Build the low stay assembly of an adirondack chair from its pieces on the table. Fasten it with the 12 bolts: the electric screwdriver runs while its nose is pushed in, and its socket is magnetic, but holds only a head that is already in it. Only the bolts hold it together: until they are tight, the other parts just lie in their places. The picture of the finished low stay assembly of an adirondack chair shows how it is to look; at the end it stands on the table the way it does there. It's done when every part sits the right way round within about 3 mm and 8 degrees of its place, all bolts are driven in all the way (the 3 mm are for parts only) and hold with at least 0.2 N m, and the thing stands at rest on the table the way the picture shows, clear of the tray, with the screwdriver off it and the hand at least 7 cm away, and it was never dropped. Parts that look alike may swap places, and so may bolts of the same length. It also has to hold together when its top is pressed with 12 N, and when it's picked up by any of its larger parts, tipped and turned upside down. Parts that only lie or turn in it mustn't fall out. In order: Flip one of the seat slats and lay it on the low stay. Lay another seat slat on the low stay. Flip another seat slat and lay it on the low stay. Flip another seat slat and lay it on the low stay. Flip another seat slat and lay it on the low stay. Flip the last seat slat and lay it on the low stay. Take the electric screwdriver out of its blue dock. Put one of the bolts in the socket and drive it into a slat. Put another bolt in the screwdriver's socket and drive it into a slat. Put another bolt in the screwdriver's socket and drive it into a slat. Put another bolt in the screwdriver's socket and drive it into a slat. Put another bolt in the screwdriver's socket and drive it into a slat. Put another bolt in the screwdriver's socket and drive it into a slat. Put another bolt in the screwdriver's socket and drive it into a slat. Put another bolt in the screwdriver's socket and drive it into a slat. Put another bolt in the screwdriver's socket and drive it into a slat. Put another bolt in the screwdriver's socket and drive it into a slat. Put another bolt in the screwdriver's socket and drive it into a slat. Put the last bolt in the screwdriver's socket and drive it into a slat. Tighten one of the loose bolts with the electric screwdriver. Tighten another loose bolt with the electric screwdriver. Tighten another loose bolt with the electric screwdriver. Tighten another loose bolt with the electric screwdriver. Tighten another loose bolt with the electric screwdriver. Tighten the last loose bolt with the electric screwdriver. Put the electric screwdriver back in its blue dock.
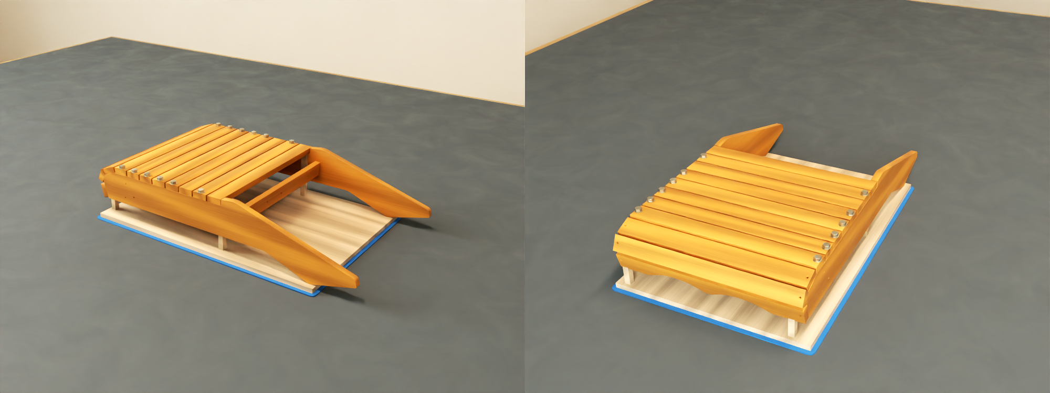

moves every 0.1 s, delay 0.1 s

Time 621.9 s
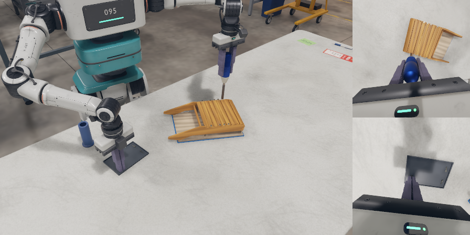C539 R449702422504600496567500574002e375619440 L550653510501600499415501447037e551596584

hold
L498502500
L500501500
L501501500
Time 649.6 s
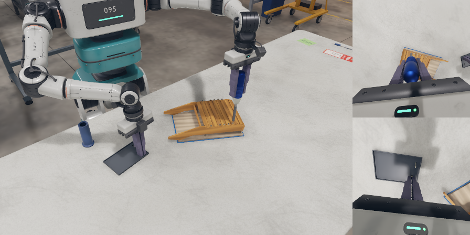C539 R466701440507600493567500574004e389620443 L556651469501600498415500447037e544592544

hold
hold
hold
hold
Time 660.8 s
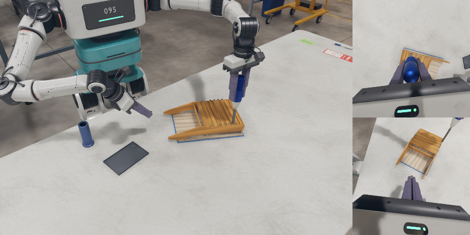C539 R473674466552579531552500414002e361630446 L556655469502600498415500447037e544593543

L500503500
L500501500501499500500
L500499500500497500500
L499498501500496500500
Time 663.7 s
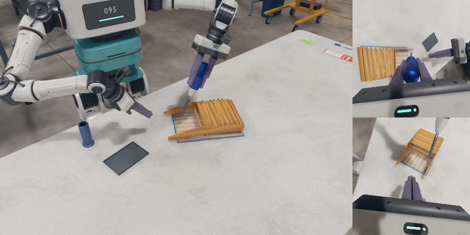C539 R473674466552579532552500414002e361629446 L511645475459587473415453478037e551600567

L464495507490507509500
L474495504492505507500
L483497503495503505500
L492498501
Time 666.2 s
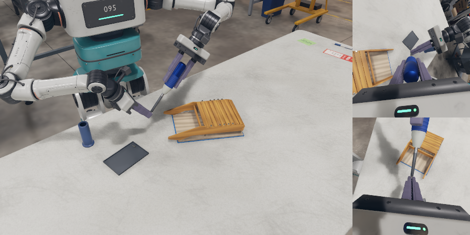C539 R473674466552580531552500414002e361629446 L492648478445576465420440493037e551605573

L499499499
L498499500
L498499501
L498499501501498501500
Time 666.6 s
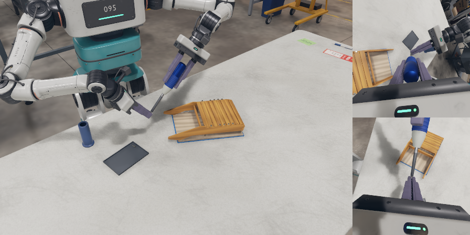C539 R473674466552580531552500414002e361629446 L492647478446577465420440493037e551605572

L499500501505494503500
L500501500510487507500
L500502500516478510500
L500501501521471513500
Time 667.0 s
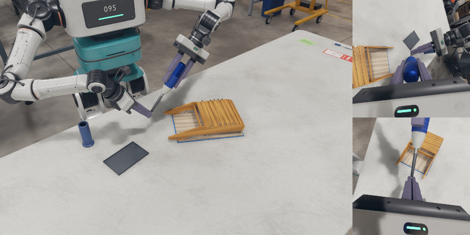C539 R473674466552580531552500414002e361629446 L492648478446577465424438480037e551605573

L499500501524467514500
L499500500526465514500
L499499499526465515500e501492496
L500500499525467514500
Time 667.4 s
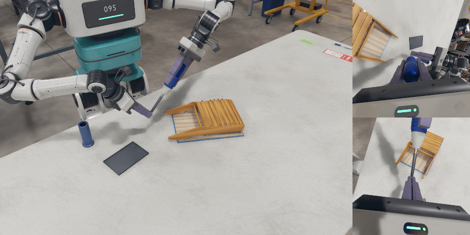C539 R473674466552580531552500414002e361630446 L491648479447577466467444424037e551602572

L500499500522470513500
L499499500517477510500
L499500500509488505500
L499500500
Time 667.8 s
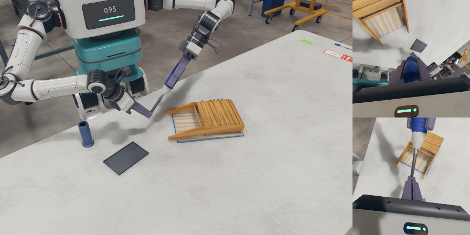C539 R473674466552580531552500414002e361630446 L491647479446578467510467406037e551601572

hold
hold
hold
hold
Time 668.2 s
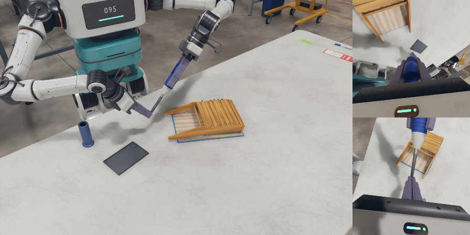C539 R473674466552580531552500414002e361630446 L491648479446578467511468406037e551601572

hold
R501500501500500499520
hold
R500500500500500500500 L499499501
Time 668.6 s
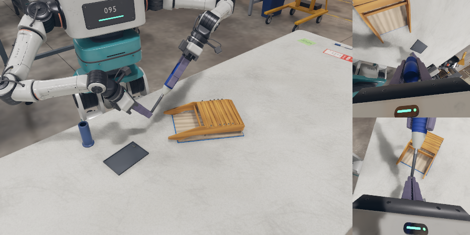C539 R473674466552579531552500414002e361630446 L491648479447578467511468406037e551601572

hold
hold
L501498500
hold
hold
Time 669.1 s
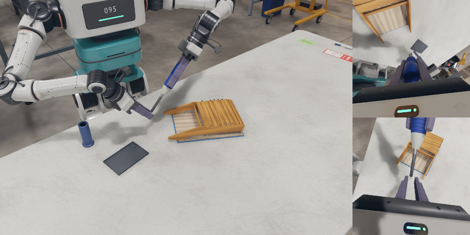C539 R473674466552579531552500414022e361630446 L490648480446578468510468406037e551601572

hold
hold
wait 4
R494498496501501501500 L507493504499501499500
R486496492502503504503 L517487509499503497500
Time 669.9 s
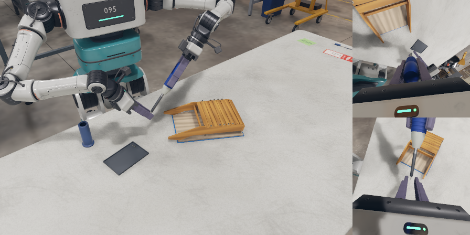C539 R473674466552579532552500414022e361630446 L491647480446578468510468406037e551601572

R485502490505509510500 L529489515498508491500
R488511490509516518496 L540496521497514484500
R489516491511520522500 L547500524497518481500
R488517491509522523490 L549503524499520481500
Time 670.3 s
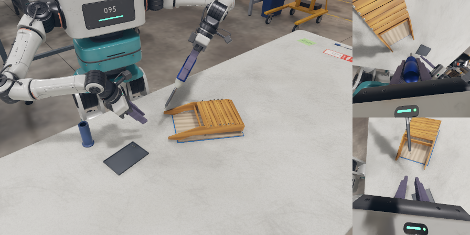C539 R466678461539587532529521407025e363627444 L508644489458587474485465408037e552597578

R487517492507523523500 L548502522500521481500
R489515491506523522488 L549500520500521481500e500491504
R489516491505524522500 L549499521501522482500
R489516491503524522500 L549499522503523483500
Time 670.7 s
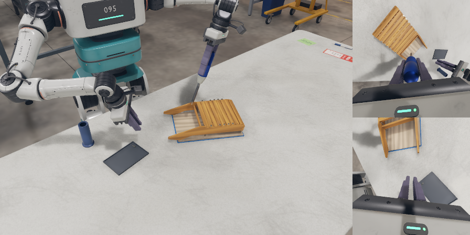C539 R460685457519593530486533407013e371625443 L530645498477596485447474419037e551594581

R489515492502524521500 L547499522504523484500
R490513493500523520497 L544499521505522484500
R491511494499520517507 L539500518505519486500
R492509494498517514500 L532502514504515490500
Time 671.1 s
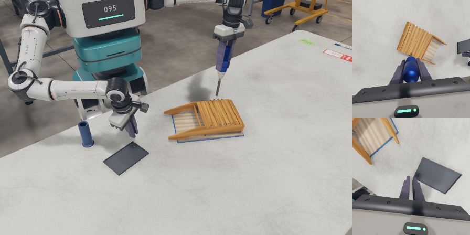C539 R455690455502596528450525417010e377624443 L548645506494600495423492437037e551594582

R494507494498512510500 L520505509503509494500
R496505496499508507500 L509508504502504497500
L502505501
R500500500500501501500 L500501500
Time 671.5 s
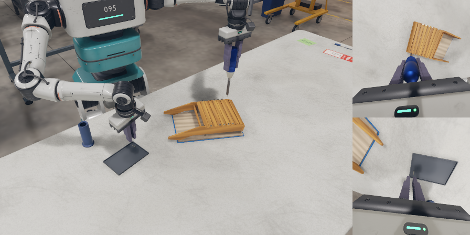C539 R453693452493596527434516427010e382624444 L555648510501600499415500447037e551594583

hold
hold
hold
hold
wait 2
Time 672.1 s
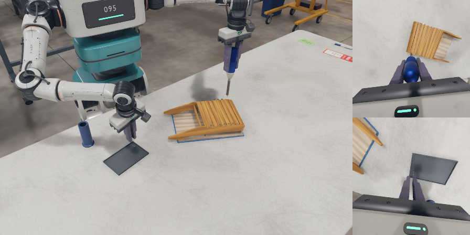C539 R453693452493596527434515427010e383624444 L555648510501600499415500447037e551594583

hold
R499500500
hold
hold
hold
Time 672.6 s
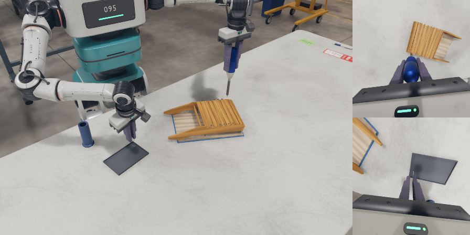C539 R453693452493596527434515427010e382624444 L555648510501600499415500447037e551594583

hold
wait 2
R500501500 L500499500
R501508499 L499501502
R501515499 L498504504
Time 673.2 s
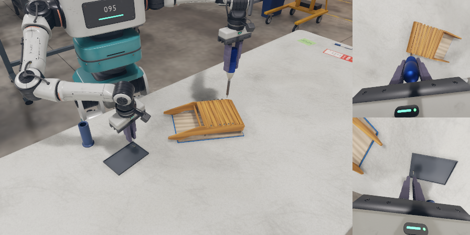C539 R453694452493596527434516427010e383624444 L555648510501600499415500447037e551594583

R500514499499500499500 L498505504
R500509499 L498505503
R500506500 L498503501
R499506501500500500503 L499502500
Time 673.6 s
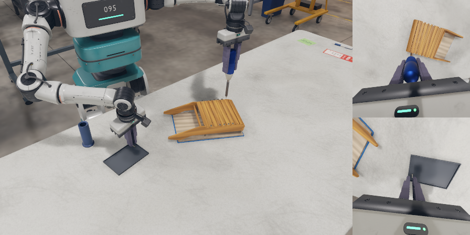C539 R453699452494596526434515427010e383626445 L555651511501600499415501447037e551595585

R499505499500500500503 L500501499
R498503498500500500503 L500500499
R498502498499500501503
R498501499497500503503
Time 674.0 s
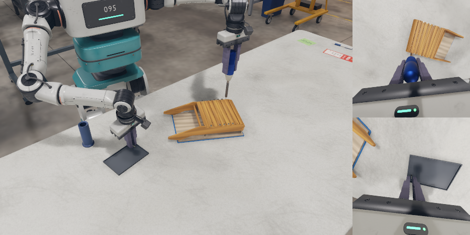C539 R453701452493596526434515427013e383626445 L555651511501600499415501447037e551595585

R498501499495500504495
R499502499493500505500
R499502499493500505500
R499503498495500504500
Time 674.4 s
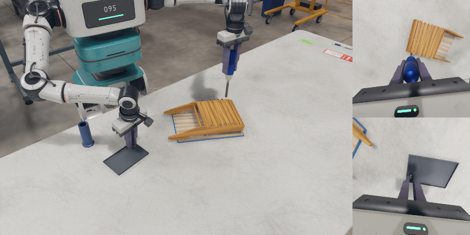C539 R452700451487598518433505426013e385626445 L555651511501600499415500447037e551595585

R499503498497500503500
R499504498
R498505495498501500500
R500503497498501498500
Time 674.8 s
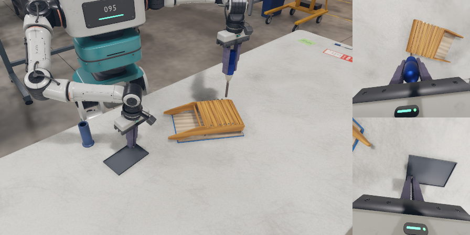C539 R452701451485598514433500426005e387625446 L555651511501600499415500447037e551595585

R500503498496500496500
R500503499494500495500
R500504499494500494500
R500504499495500494500
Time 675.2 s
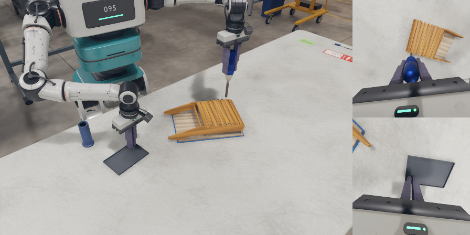C539 R453701450492599507433500426005e383626445 L555651511501600499415500447037e551595585

hold
hold
hold
hold
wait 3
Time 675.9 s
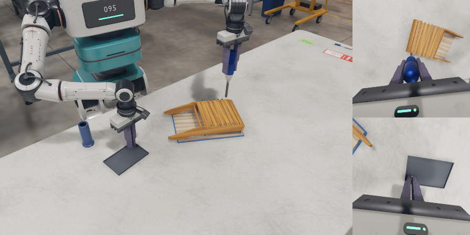C539 R453702450495600504433500426005e381626445 L555651511501600499415500447037e551595585

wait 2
R499503500500500500495
L500499499
L500499498
L500499497
hold
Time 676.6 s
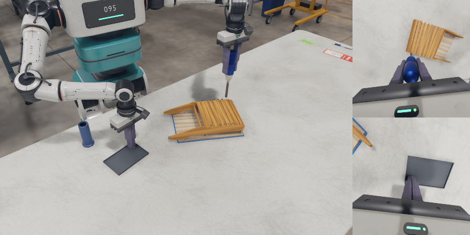C539 R453702450496600504433500426001e380626444 L555651510501600499415500447037e551595584

L500499500
L500499501
L500499502
L500499501
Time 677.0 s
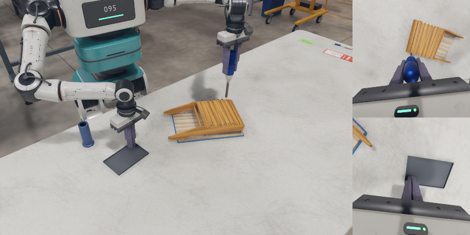C539 R453702450496600504433500426002e380626444 L555651511501600499415500447037e551595584

hold
hold
hold
hold
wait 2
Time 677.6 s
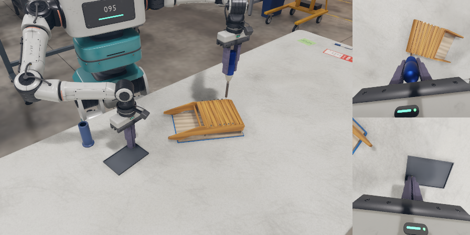C539 R453702450496600504433500426002e380626444 L555651511501600499415500447037e551595585

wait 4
L500500499
L500501499
L500502500
L499502500
L499502500
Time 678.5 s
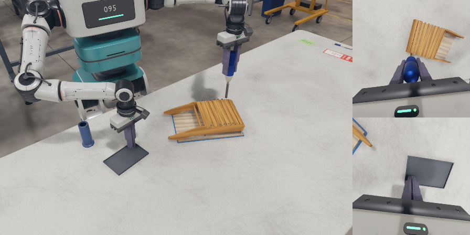C539 R453702450496600504433500426002e380626444 L555653511501600499415500447037e551595585

L500502499
hold
hold
L500499500
hold
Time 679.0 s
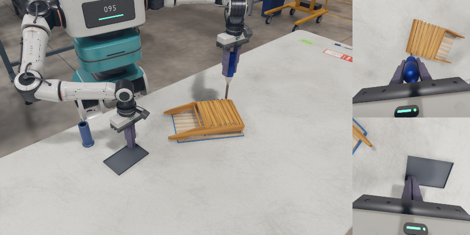C539 R453702450496600504433500426002e380626444 L555653511501600499415501447037e551596584

hold
hold
hold
hold
L500500500
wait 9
R500500500 L500501500
R500490501501498500500 L501503500
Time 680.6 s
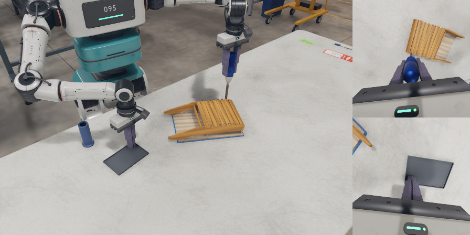C539 R453702450496600504433500426002e380626444 L555653511501600499415500447037e551596585

R503481504502494497500 L501504500
R508478507503485492500 L500504500
R512481510505476487500 L500505500
R514483511505473485500
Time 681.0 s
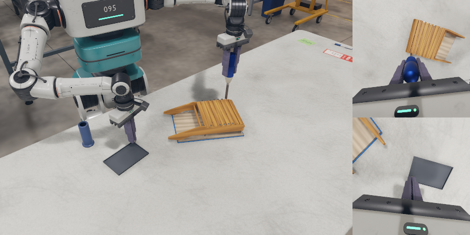C539 R456693453505599509451510413002e376623443 L555654511501600499415500447037e551596585

R516484512504473483500
R517484514502473482500
R516484514501473482500
R515483512499473481500
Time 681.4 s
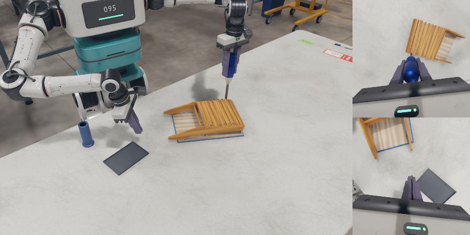C539 R463686458525595519495521402002e369623443 L555654511501600499415500447037e551596585

R515481511498474480500
R515481512497476480500 L500503500
R514482512496478481500
R511486511496482484500
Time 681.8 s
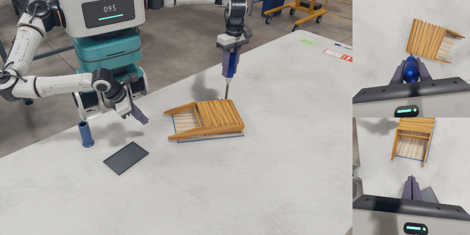C539 R470678464544586528536512407002e363625444 L555654511501600499416500447037e551596585

R509489507496486487500
R506493504497490490500
R504495503498494494500
R502498501499498497500
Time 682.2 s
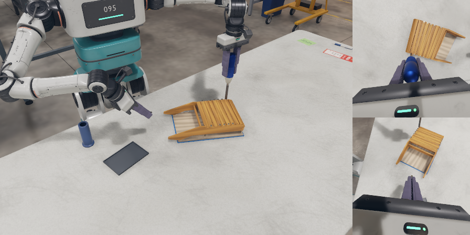C539 R473674466552580531551500414002e361626445 L555654511501600499415500447037e551596585

hold
R500501500500500500500 L501501500
L501500500
L500500500
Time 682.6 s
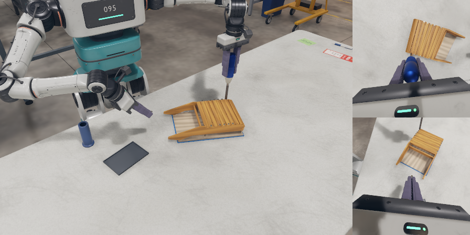C539 R473674466552579531552500414002e361626445 L555654511501600499415500447037e551596585

R500500500 L500500500
hold
hold
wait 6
L500499500500498500500
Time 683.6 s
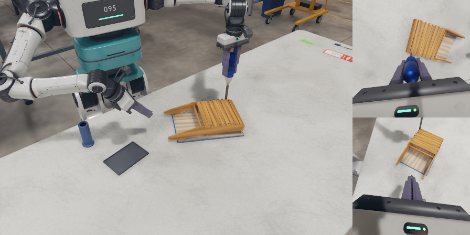C539 R473674466552579531552500414002e361626445 L555654511501600499415500447037e551596585

L501496500500495500500
L500494500500495500500
L500494501
L499495501
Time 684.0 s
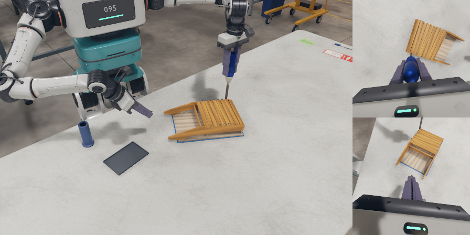C539 R473674466552579531552500414002e361626445 L555653511501600499419500442037e551596585

L499496500
L499496499
hold
L500498500
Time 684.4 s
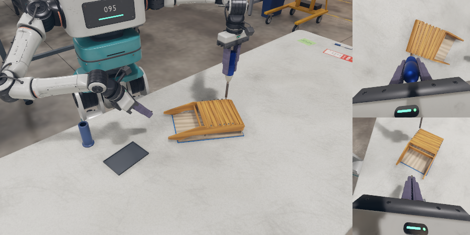C539 R473674466552579531552500414002e361626445 L555652511501600499419500442037e551595585

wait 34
L499497500
L495491498499500501500
L488485494498502503500
L475487487495505507500e500495497
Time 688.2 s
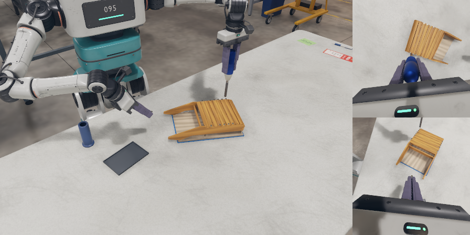C539 R473674466552579531552500414002e361626445 L553650510499600498418499442037e551595584

Re500502499 L463493482493508510500
L456496479491510512500e500502495
Re500502499 L454496476491510513500
L455495475490509512500e500500492
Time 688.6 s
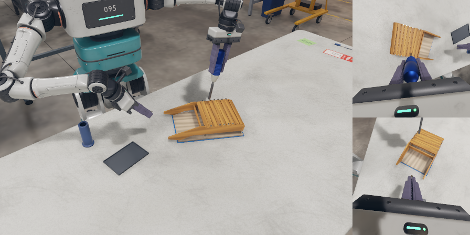C539 R473674466552579531552500414002e361626445 L534647500481597487413477456037e551596581

Re500503499 L456498475490509512500
L456495474489509512500e500503491
Re500504499 L455496474489509511500
L457494475488508510500e500504491
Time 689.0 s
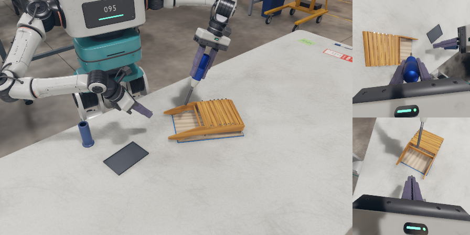C539 R473674466552579531552500414002e361626445 L517646489464591477414459471037e551598578

L459497479489508510500
L466494482489507509500
L472496486491505507500
L481496489494503505500
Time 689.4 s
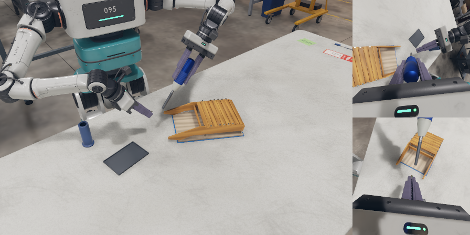C539 R473674466552579531552500414002e361626444 L499645479448579468419443490037e551602573

L488497493496502503500
L494498496
hold
hold
